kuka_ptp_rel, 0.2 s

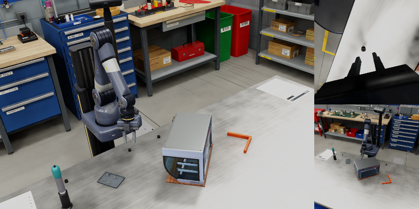R joints -3 20 126 -20 28 63, 352 -18 65, 15 -15 -98, 67 74 -1, 37. Torso joints 430. Base. Camera 1658 -604 1088, -75 44 -50, 55 83 -9

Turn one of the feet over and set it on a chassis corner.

PTP_REL {A1 0.05, A2 2.51, A3 2.19, A4 -3.74, A5 -4.56, A6 6.41}
GRIP(39.5)
